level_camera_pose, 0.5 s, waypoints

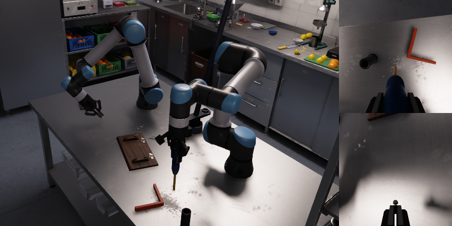R -371 1074 1818, 65 76 4, -65 58 -49, 2. L 72 816 1092, 0 100 0, -53 0 85, 32. Camera 1892, 3 50 87, 100 -5 0
R407768705565576504435558451002 L518704523500600500447500585032

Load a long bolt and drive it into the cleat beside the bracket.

R425768673586551499472544415000 L501705555500600501460499592023
